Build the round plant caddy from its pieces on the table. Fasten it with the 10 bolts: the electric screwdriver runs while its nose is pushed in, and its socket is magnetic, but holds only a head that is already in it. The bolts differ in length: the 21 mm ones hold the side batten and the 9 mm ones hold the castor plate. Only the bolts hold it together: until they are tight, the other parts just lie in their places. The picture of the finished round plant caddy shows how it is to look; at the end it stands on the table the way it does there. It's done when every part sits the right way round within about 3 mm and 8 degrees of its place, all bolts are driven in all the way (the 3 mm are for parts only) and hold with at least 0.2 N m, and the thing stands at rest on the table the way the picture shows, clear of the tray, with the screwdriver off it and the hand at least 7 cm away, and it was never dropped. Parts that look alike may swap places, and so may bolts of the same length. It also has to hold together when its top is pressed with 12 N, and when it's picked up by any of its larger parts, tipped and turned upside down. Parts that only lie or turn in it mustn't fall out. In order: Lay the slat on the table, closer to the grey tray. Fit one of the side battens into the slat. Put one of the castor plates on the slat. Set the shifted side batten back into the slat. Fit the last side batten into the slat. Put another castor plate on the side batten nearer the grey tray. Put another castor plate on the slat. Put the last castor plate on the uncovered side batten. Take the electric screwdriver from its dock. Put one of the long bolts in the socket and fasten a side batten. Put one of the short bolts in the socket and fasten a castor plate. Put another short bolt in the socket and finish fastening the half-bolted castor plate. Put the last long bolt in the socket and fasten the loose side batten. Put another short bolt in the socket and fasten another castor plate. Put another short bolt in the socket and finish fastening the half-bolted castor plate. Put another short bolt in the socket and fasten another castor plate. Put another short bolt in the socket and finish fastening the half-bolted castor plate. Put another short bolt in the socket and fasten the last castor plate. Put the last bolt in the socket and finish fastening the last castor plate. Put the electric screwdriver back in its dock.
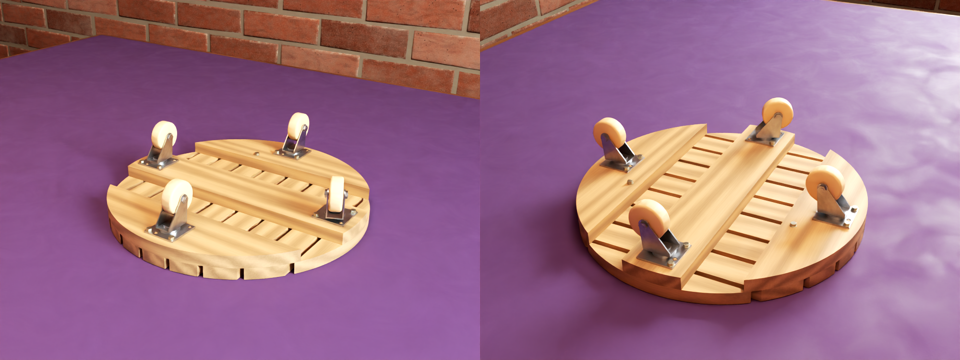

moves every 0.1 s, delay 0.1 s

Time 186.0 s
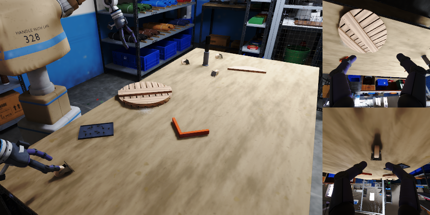C531 R411635388549574546431501572045t500469646i500530647e338550393 L457584566544589485529501596100t500558646i500442647e418507625

R506515508
R506512507
R504508506
R503504505
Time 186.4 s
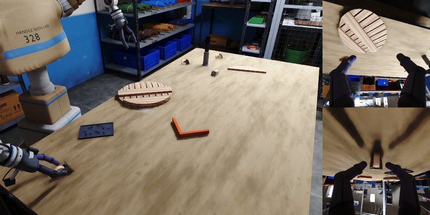C531 R414643391549574546431501572045t500469646i500530647e342555395 L457584566544589485529501596100t500558646i500442647e418507625

R502502504
R501501504
hold
hold
